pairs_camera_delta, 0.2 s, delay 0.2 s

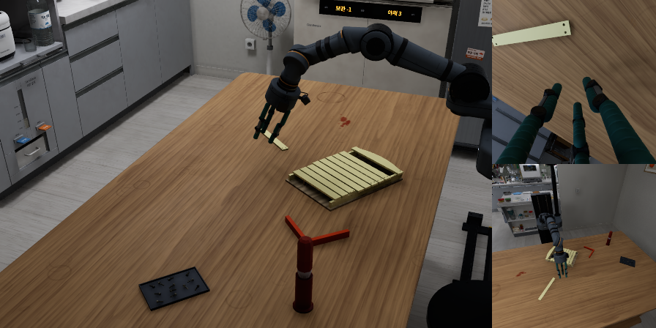R 60 -98 1916, -33 73 59, 81 55 -23, 45. Base. Camera 945, -2 -87 -49

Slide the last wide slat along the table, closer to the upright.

position x=+34 y=-4 z=+38 rotation rx=+3.8 ry=-5.1 rz=-14.2
